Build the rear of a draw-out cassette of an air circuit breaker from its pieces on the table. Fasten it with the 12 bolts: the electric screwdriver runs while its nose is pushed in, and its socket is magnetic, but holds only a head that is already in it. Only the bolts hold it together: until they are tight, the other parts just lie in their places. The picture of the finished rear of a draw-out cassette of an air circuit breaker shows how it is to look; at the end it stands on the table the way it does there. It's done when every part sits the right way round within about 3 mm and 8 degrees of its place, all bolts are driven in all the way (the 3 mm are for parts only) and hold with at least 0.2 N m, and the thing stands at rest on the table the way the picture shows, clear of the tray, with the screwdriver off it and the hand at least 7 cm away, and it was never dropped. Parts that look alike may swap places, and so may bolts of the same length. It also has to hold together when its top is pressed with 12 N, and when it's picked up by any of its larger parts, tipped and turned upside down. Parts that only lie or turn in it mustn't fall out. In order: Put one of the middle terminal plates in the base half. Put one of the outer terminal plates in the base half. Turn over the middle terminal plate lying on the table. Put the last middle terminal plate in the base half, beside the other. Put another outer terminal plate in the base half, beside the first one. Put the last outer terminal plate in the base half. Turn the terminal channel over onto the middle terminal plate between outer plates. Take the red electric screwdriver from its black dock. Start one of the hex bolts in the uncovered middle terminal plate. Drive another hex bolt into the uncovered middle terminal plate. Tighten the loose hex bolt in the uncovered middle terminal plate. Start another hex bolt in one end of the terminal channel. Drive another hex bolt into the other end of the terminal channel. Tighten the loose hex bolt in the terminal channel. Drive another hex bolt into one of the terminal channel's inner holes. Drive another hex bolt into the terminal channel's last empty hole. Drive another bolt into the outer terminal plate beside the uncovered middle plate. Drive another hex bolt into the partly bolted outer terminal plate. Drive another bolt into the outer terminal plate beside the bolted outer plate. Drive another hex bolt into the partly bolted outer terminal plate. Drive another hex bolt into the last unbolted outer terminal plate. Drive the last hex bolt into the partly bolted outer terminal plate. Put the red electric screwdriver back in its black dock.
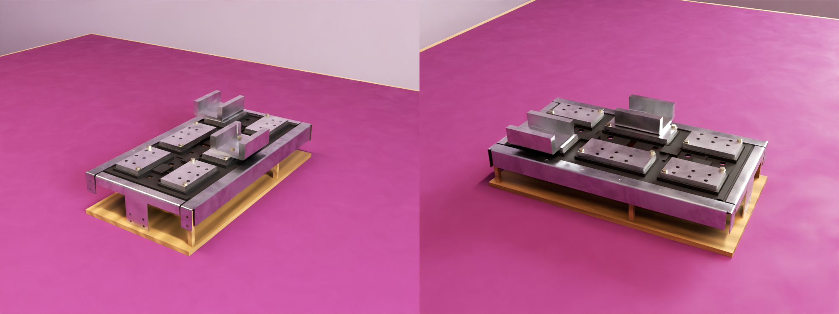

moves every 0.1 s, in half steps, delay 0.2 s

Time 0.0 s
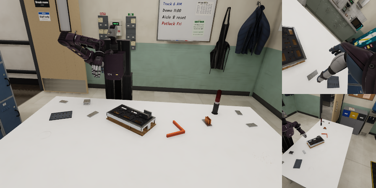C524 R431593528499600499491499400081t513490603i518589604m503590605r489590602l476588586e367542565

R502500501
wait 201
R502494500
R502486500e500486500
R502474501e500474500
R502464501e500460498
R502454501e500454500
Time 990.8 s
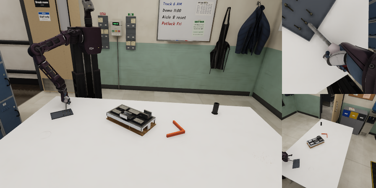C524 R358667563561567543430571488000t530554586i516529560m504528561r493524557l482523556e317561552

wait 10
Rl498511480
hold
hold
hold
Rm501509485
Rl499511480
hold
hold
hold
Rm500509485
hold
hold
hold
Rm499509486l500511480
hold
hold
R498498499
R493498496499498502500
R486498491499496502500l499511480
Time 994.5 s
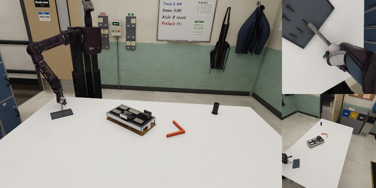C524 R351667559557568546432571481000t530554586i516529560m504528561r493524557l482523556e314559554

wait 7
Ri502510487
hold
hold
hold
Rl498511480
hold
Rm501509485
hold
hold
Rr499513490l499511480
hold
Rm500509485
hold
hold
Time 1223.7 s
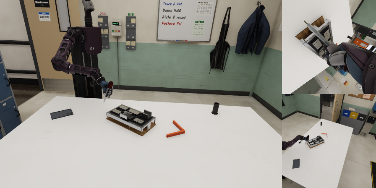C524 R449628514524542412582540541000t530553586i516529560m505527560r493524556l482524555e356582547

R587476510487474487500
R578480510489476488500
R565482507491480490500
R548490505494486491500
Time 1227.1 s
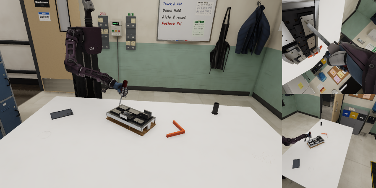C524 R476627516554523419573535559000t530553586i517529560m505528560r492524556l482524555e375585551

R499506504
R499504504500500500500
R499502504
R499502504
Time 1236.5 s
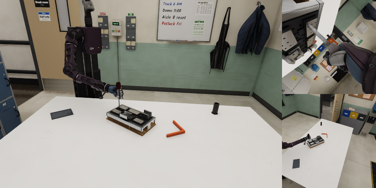C524 R469630516558508419580515559000t530553586i516529560m505528560r493524557l482524555e368600563

hold
R500504502
Rm499510490
hold
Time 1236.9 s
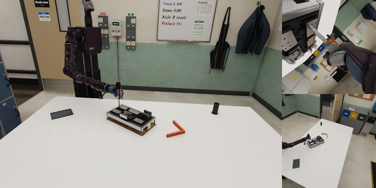C524 R469630516558508419580515559000t530553586i516529560m505528560r493524557l482524555e367601563

hold
hold
hold
hold
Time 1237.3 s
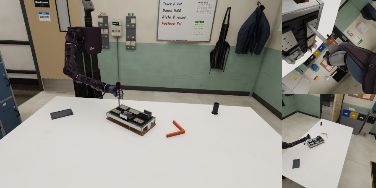C524 R469630516558508419580515559000t530553586i516529560m504528560r493524557l482524555e367601563

R500506502
hold
Rl500511482
hold
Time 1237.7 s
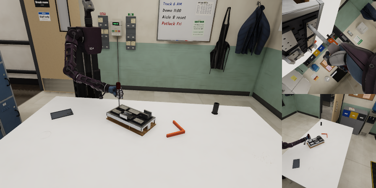C524 R469630516558508419580515559000t530553586i516529560m504528560r493524557l482524555e367601563

R502506501
hold
R501506504
hold
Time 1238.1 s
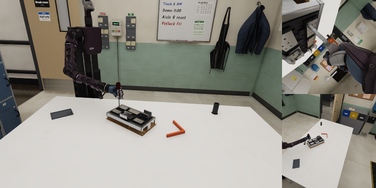C524 R469630516558508419580515559000t530553586i516529560m504528560r493524557l482524555e368601563

hold
R500504502m500511490
hold
Rl499510482
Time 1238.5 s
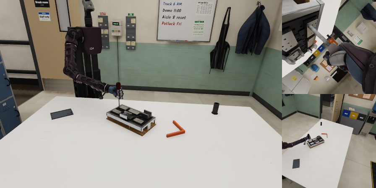C524 R469630516558508419579515559000t530553586i516529560m504528560r493524557l482524555e368601563

hold
hold
hold
hold
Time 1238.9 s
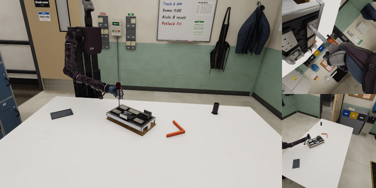C524 R469630516558508419579515559000t530553586i516529560m505528560r493524557l482524555e368601563

hold
R500506502
hold
hold
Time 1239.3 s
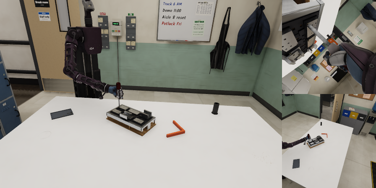C524 R469630516558508419580515559000t530553586i516529560m505528560r493524556l482524555e368601563

hold
R500506502
hold
hold
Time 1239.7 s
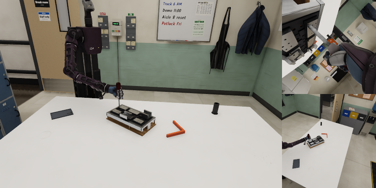C524 R469630516558508419580515559000t530553586i516529560m505528560r493524557l482524555e368601563

R500506502
hold
hold
R500506502
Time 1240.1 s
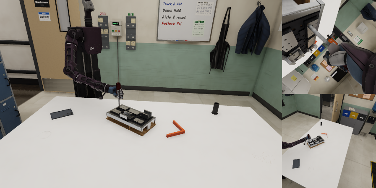C524 R469631516558508419580515559000t530553586i516529560m505528560r493524556l482524555e368601563

hold
hold
R499506502
hold
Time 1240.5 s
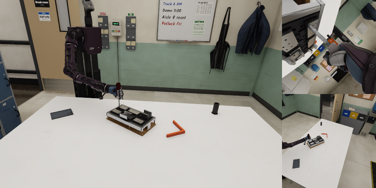C524 R469631516558508419580515559000t530553586i516529560m505528560r493524557l482524555e368601563

R500506502
hold
R500506502
hold
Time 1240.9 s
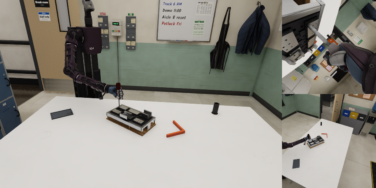C524 R469631516558508419580515559000t530553586i516529560m505528560r493524557l482524555e368601563

hold
R500506502m500510490
Rl500511482
hold
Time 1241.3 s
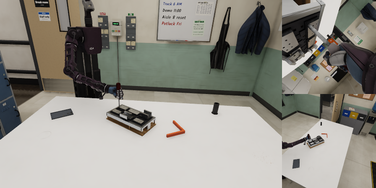C524 R469631516558508419580515559000t530553586i516529560m505528560r493524557l482524555e368601563

R500506502
Ri502509485
hold
R499506502
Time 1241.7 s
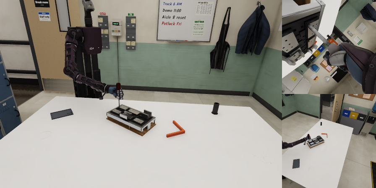C524 R469631516559508419579515559000t530553586i516529560m505528560r493524557l482524555e368601563

hold
hold
Rl499510482
hold
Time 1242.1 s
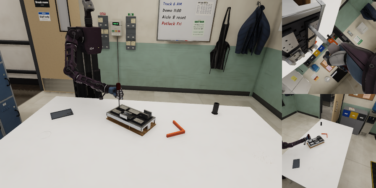C524 R469631516558508419580515559000t530553586i517529560m505528560r493524557l482524555e368601563

Ri501509485
Rr499511488
hold
hold
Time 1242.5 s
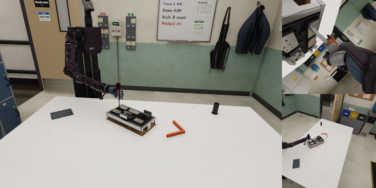C524 R469631516558508419580515559000t530553586i517529560m505528560r493524557l482524555e368601564

hold
R500504502
R499500502
R499498502
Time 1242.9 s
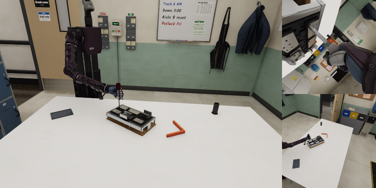C524 R469631516558508419580515559000t530553586i517529560m505528560r493524556l482524555e368601564

R500496502
R500494502r498511489
R499490504
R499484504
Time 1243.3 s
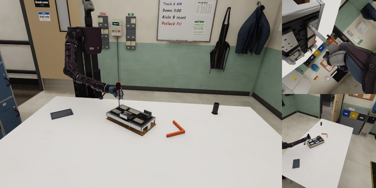C524 R469630516558508419580515559000t530553586i517529560m505528560r493524556l482524555e368601563

R499476504
R499478502
R500484502
hold
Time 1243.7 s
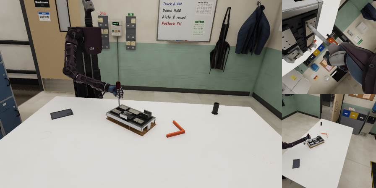C524 R469628516558507419580515558000t530553586i517529560m505528560r492524556l482524555e366601563

R503494503
R501496504
Rr499511489
hold
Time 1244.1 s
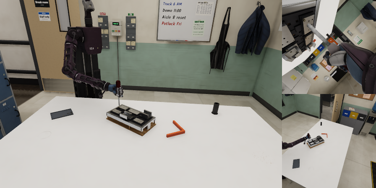C524 R469626516558508419580515558000t530553586i517529560m505528560r492524556l482524555e366600562

hold
hold
hold
hold
hold
hold
hold
hold
hold
hold
hold
hold
Ri501509486
hold
hold
Rm499510490
hold
hold
hold
hold
hold
hold
hold
hold
hold
hold
hold
hold
Rm500510490r499512490
Rl500511481
hold
hold
hold
hold
hold
Rr498511489
Rl499510482
hold
hold
hold
Rr499511489
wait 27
Ri500509486
hold
Rr499511488
hold
hold
Ri501509486
hold
hold
hold
Rr498511489
hold
hold
hold
hold
hold
hold
hold
hold
hold
Ri502509486r499511489
R500494502
R500484502
R497474503
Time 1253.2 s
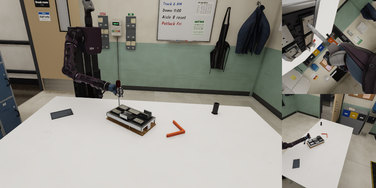C524 R469626516558507419580515558000t530553586i516529560m505528560r492524556l482524555e366600562

R490470500500496500500
R484474500500490500500
R472486496499482502500l499511481
R462500495497476503500i501509486
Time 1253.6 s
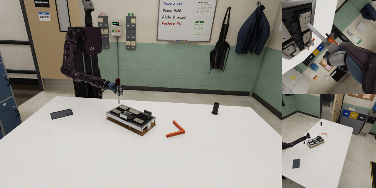C524 R468622516559507419579515559000t530553586i517529560m505528560r493524556l482524555e364598559

R449508494495470503500
R439512494493466504500
R431514496489464507500
R426518499486464510500
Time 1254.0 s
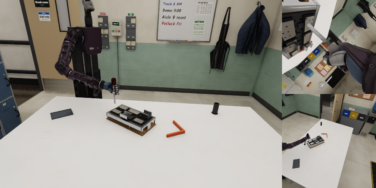C524 R461622515570506429569518570000t530553586i517529560m505527560r493524556l482524555e357590553

R425522503483466514500
R426524507481468517500
R426530509480470519500
R427534511480472519500
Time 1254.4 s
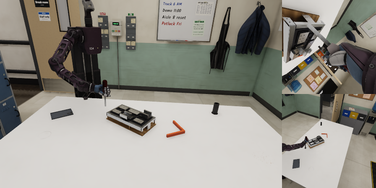C524 R447625515585504448549529582000t530553586i517529560m505527560r493524556l482524555e349583549

R430534517478476522500
R431534521477478526500
R433532522478478528500
R433532522478480528500
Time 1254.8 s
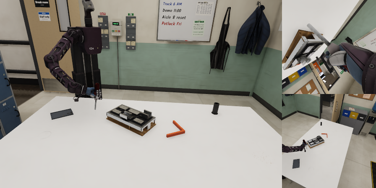C524 R433633518593509463529546584000t530553586i517529560m505527560r493524556l482524555e342578548

R436532525478480528500
R435534528478482530500r499512490
R433536530481484531500l500511482
R433536530481484531500
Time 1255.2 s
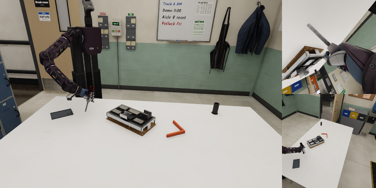C524 R419640522594521474507563578000t530553586i517529560m505528560r493524556l482524555e335573547

R437536529481484531500
R439536529481484531500
R437534529481486533500e494468491
R437534529481486533500
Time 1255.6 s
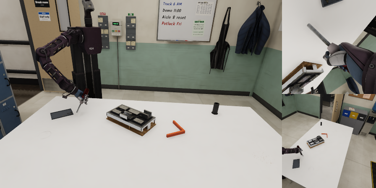C524 R405648528591537481485572567000t530553586i517529560m505528560r493525557l483524555e330567547

R438534533484486535500r498511489l499511482
R442534532485488532500m500511490
R447532529485488530500e505494497
R458528524488490526500i500509486
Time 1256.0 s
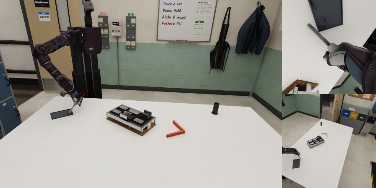C524 R392657534582554483462575555000t530553586i517529560m505528560r493524557l483524555e329562546

R470524520491492521500e499514504
R480524513493496514500
R489522507496498509500
R497518503
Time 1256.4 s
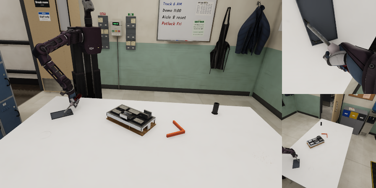C524 R382663538573566483446571544000t530553586i516529560m505528560r492524557l482524555e330561545

hold
R501502504r499511489
Ri501509485
hold
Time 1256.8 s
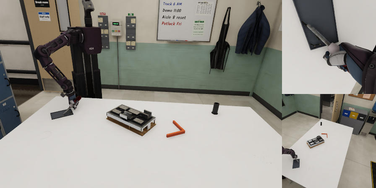C524 R381667539571568483443570543000t530553586i516529560m505528560r492524557l482524555e331564546

hold
hold
Rl498510483
hold
hold
hold
hold
Rl500511483
hold
hold
hold
hold
Ri502509486m499510490
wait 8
Ri501509486
Rm500510490
hold
hold
R504502501
R508506500500500500500
R506508501
R502504501
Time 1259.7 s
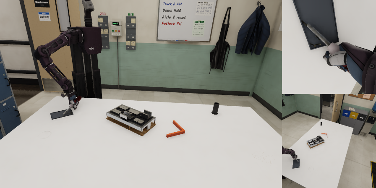C524 R381668539571568483443570543000t530553586i517529560m505528560r493524557l482524555e331564545

R500502502
R500502500
R500502498
R499500496
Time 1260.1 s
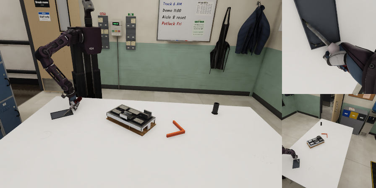C524 R382669538571568483443570543000t530553586i517529560m505528560r493524557l482524555e332565545

R504500489500512500500
R511500479500524500500
R514500472502532500500
R512498472502530500500r498511488
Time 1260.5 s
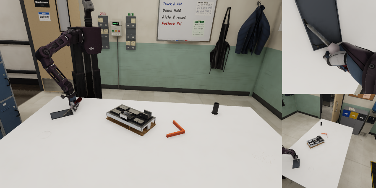C524 R382670536570568478445570545000t530553586i517529560m505528560r493524557l482524555e333566545

R506498484502520500500
R503498495
hold
hold
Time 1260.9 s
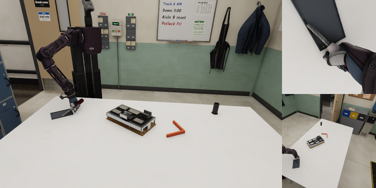C524 R384670530565569467453570554000t530553586i516529560m505528560r492524556l482524555e335567545

Rr499511489
hold
Rl499510482
hold
hold
hold
hold
hold
Ri501509486
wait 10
R504500499500504500500
R507502494498510500500
R501500498500506500500
R491496506503494497500
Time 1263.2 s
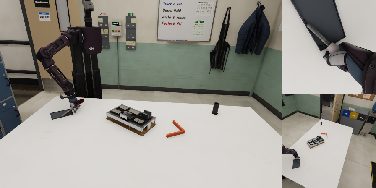C524 R384670530564569466454570554000t530553586i516529560m505528560r493524556l482524555e335567545

R482494510505484495500
R478492513505480495500l500511482e486488501
R478492513505482495500
R480492513507482496500
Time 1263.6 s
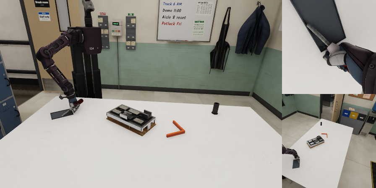C524 R382670530565568468453570554000t530553586i516529560m505528560r493524556l482524555e334566545

R480492513507482496500
R477492514507482496500
R480494509505486497500
R493496506
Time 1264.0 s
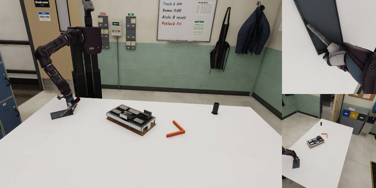C524 R378668532571567479448570550000t530552587i516529560m505528560r493524556l482524555e331565546

hold
hold
Rm500510490
hold
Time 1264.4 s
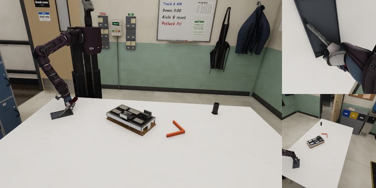C524 R376668533573567485446569548000t530553587i516529560m505528560r493524556l482524555e328565547

Rl499510482
hold
hold
hold
hold
hold
Rr499512490
hold
hold
hold
Rr499511489
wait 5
R502498501500502500500
R505498497500508500500
R507498494502512500500r498511489
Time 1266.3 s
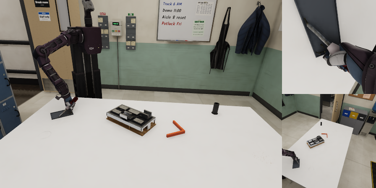C524 R376668533573567485446569548000t530553587i516529560m505528560r493524557l482524555e328565547

R508496492502514500500
R510496491502516500500
R513496487500522500500
R512498483500524500500
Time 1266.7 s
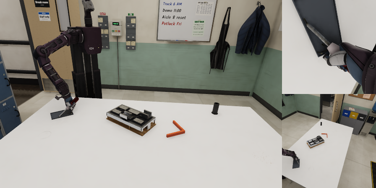C524 R377668531571567479451569553000t530553587i516529560m505528560r492524557l482524555e329565547

R507498486500518500500
R498498490
R492498492500504500500
R492496492
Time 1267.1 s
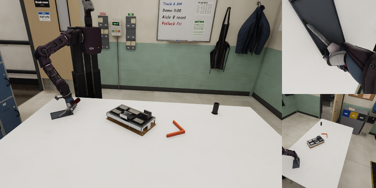C524 R379668528568567469458569559000t530553587i516529560m505528560r492524557l482524555e331565546

R494496493502504500500
R495498495
R495498495500504500500r499511489
R495498495
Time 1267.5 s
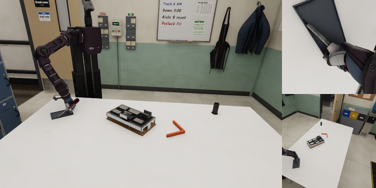C524 R377668526567567468460569560000t530553587i516529560m505528560r492524557l482524555e330565546

hold
hold
hold
hold
